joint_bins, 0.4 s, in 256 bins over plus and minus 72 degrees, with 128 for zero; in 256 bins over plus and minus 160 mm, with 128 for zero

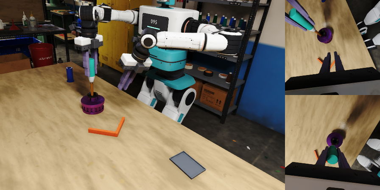R joints 97 -6 -89 43 -85 95 123, 562 24 972, 0 0 -100, -96 -28 0, 35. L joints 95 57 -94 102 -75 67 -56, 493 180 941, 13 -42 -90, -98 11 -19, 15. Torso joints 337. Base. Camera 1010 854 1337, -61 -64 -46, -74 67 6

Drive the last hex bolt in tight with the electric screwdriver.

128 128 128 128 128 128 128 50 128 128 128 128 128 128 128 31 128 128 128 128
